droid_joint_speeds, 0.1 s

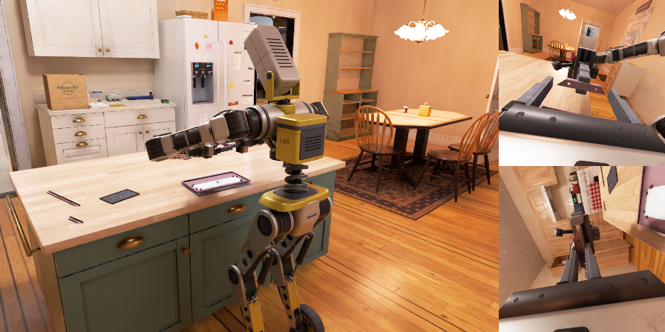R joints 49 47 -69 99 -22 41 -9, 421 -14 220, 0 100 0, 0 0 -100, 14. L joints 63 47 -89 98 -1 39 -115, 421 6 215, -1 -100 0, -100 1 1, 103. Torso joints 403. Base. Camera -900 961 620, 73 -62 -30, -64 -77 2

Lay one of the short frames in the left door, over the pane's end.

[0.00, 0.00, 0.00, 0.00, 0.00, 0.00, 0.00, 1.00, 0.00, 0.00, 0.00, 0.00, 0.00, 0.00, 0.00, 0.24, 0.000, 0.000, 0.000, 0.00]
